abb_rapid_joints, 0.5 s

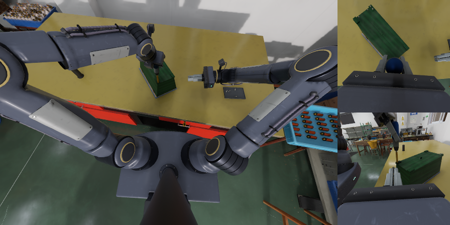R joints 24 40 11 103 55 72 41, 451 -94 971, 0 99 -16, 100 0 0, 2. L joints -9 15 19 108 -41 44 34, 478 87 1035, 47 -12 -87, -26 -97 0, 35. Torso joints 480. Base. Camera 30 2 1470, 39 2 -92, 5 -100 0
T_ROB_R: MoveAbsJ [24.3,39.8,10.6,102.6,54.8,71.9,40.8], vmax, fine, tool0;
T_ROB_R: g_MoveTo 1.7;
T_ROB_L: MoveAbsJ [-9.5,15.4,18.9,108.1,-40.7,43.8,33.7], vmax, fine, tool0;
T_ROB_L: g_MoveTo 35.3;
Set_torso [480.4];
Set_base [0.0,0.0,0.0];

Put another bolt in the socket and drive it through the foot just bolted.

T_ROB_R: MoveAbsJ [24.1,40.2,10.9,102.8,55.0,71.6,40.1], vmax, fine, tool0;
T_ROB_R: g_MoveTo 0.2;
T_ROB_L: MoveAbsJ [-9.4,15.4,18.9,108.0,-40.3,44.0,33.4], vmax, fine, tool0;
T_ROB_L: g_MoveTo 0.2;
